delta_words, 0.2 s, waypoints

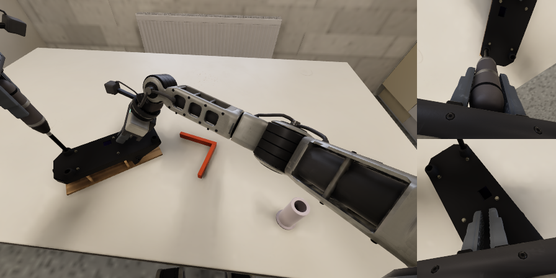R -250 394 338, -68 73 -7, -12 -1 99, 10. L -399 246 298, 1 100 1, 51 0 -86, 35. Base. Head -6 50. Camera 480, 0 77 64, 100 0 0

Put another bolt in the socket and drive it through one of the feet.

R down 5 L down 4 tipaway 0 close 10 B500500500
